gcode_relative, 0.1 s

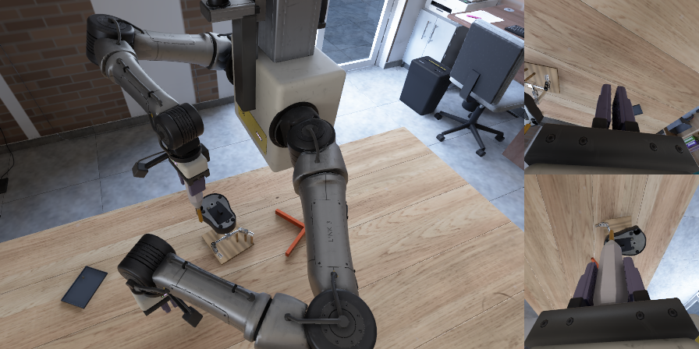R 306 148 1131, -1 -1 -100, 25 -97 0, 34. L 433 350 1021, 0 0 -100, 97 26 0, 7. Base. Camera 367 663 1701, -29 -61 -73, -91 41 2

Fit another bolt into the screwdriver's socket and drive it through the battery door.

T1 G91 G1 X0.0 Y0.0 Z0.0 A0.0 B0.0 C0.0 S0.1
T2 G91 G1 X0.0 Y0.0 Z0.0 A0.0 B0.0 C0.0 S8.4
M100 (base) -20.3 0.3 0.0
